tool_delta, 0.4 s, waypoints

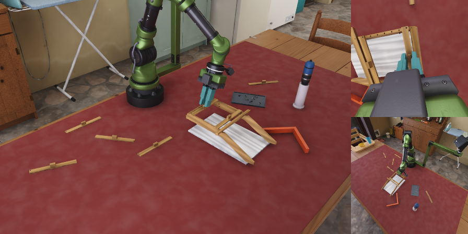R 120 669 1041, -23 94 -25, -72 0 69, 14. Camera 771, 0 58 82, 100 -1 0

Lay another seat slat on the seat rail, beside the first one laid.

R537504482506495483500
